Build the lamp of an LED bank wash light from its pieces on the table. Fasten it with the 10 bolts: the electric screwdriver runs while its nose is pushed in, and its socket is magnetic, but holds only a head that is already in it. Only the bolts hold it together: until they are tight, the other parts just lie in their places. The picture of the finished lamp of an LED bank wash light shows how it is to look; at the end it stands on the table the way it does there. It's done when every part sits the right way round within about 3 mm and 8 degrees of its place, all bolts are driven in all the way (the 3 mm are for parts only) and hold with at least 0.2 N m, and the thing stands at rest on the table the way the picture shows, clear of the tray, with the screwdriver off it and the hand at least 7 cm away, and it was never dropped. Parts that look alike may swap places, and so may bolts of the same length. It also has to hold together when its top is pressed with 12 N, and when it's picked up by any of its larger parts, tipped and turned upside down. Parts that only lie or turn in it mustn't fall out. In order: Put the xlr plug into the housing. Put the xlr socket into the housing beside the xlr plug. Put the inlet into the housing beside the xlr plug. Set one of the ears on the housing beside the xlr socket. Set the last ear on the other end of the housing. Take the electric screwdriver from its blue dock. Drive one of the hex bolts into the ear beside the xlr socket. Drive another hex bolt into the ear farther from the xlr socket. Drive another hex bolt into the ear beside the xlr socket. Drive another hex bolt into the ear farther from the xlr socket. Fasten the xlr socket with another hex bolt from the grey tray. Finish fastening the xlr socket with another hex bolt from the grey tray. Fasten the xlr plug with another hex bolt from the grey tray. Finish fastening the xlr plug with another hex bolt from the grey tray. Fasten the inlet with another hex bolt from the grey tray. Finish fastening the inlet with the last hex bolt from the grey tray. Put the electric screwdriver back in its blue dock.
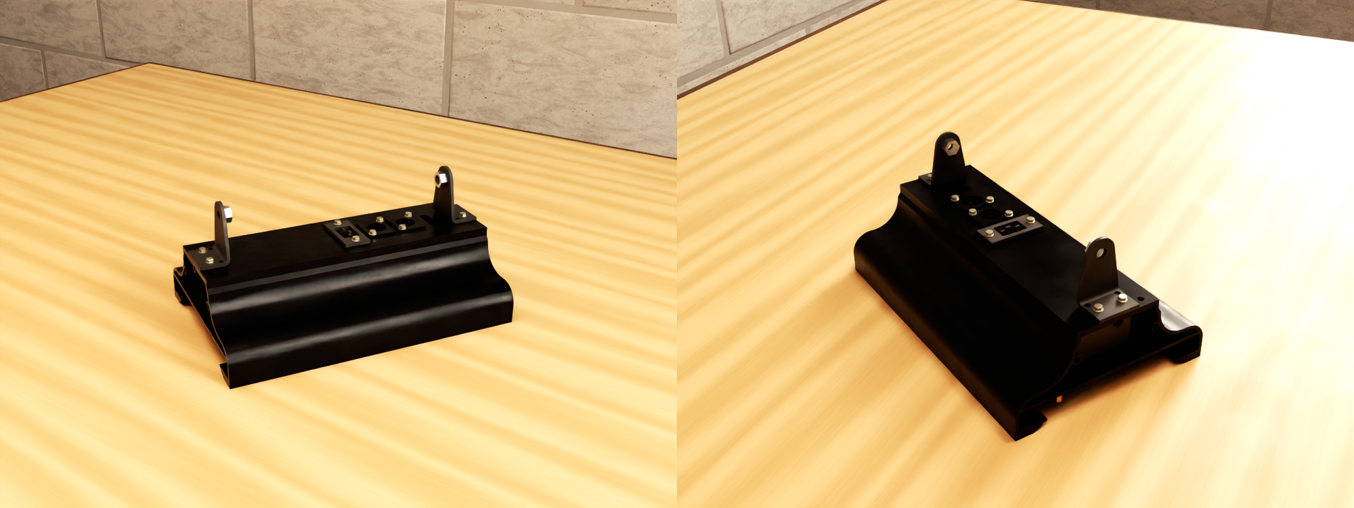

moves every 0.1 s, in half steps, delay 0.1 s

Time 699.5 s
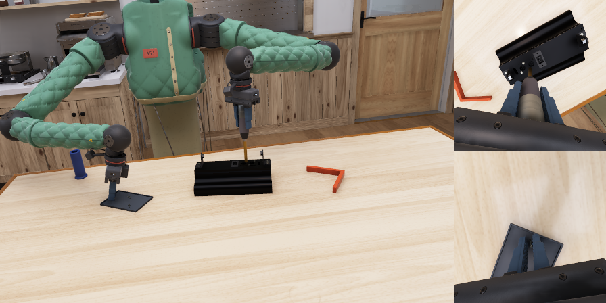C523 R388657533474596495484500599010e292603594 L504609550499600499426500567031e592569642

hold
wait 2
R499500503
R499498503500500500496
hold
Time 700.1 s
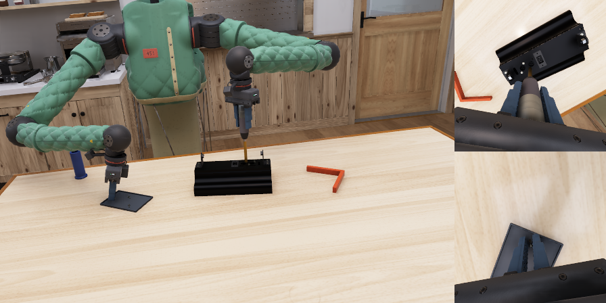C523 R388657533474596495484500599010e294611597 L504609550499600499426500567031e592569642

hold
R498496501
hold
R504498498500500500497
R509498496
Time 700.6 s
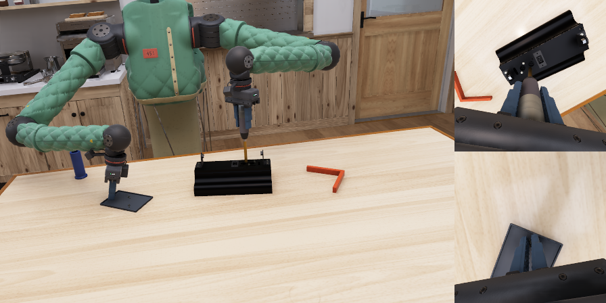C523 R388656533474596495484500599006e294611597 L504609550499600499426500567031e592569642

R511498495
R509498496
R510496498
R510496498500500500505
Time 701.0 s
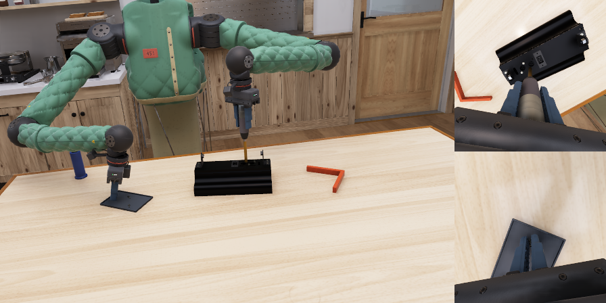C523 R390657532474596496484500599006e296611596 L504609550499600499426500567031e592569642

hold
hold
hold
hold
R499494503
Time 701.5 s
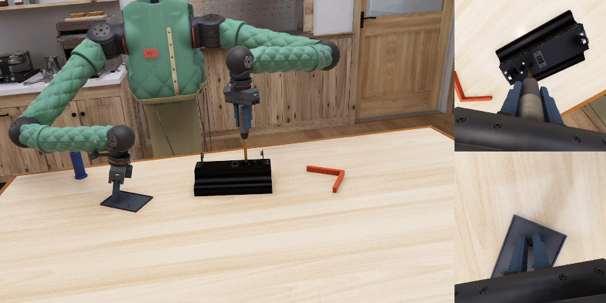C523 R392656531474596496484500599011e298611595 L504609550499600499426500567031e592569642

R498488501499500498503
R496480500e500484489
R494474500500500500496e497474484
R494476500e497474484
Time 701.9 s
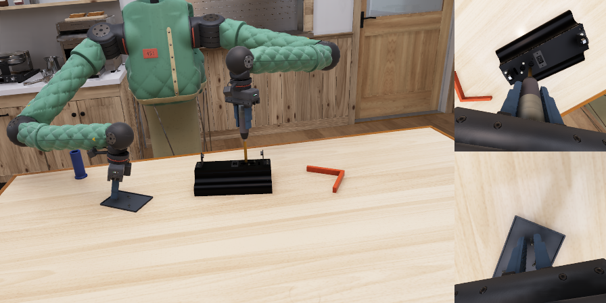C523 R391654531474597495484500599014e297610595 L504609550499600499426500567031e592569642

R493482499e497476488
R494490500
hold
hold
